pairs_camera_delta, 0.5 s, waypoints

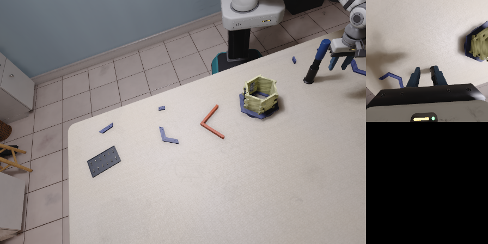R 608 -219 880, 17 51 84, -98 2 19, 35. Base. Camera 937, -17 -50 -85

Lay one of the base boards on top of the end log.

position x=+104 y=-25 z=+24 rotation rx=+0.5 ry=+0.7 rz=+0.7 | base forward=+0 left=+0 turn_left=+0.0
